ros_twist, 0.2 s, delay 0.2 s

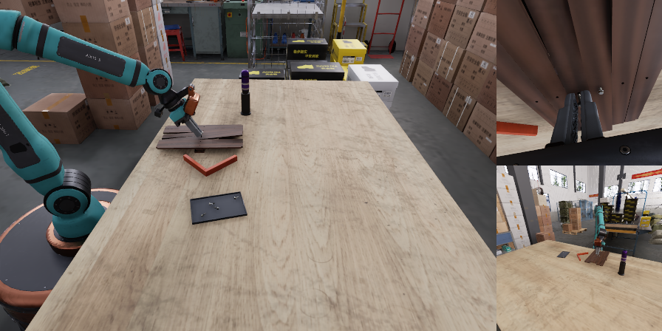R 542 81 43, 51 -7 -86, 13 99 0, 6. Base. Camera 601 -898 572, 10 81 -58, 99 -14 -1

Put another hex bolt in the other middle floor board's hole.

twist: {linear: {x: -0.006, y: 0.007, z: -0.003}, angular: {x: 0.00, y: 0.00, z: 0.00}}
gripper: {position: 0.000}
cmd_vel: {linear: {x: 0.000, y: 0.000}, angular: {z: 0.00}}
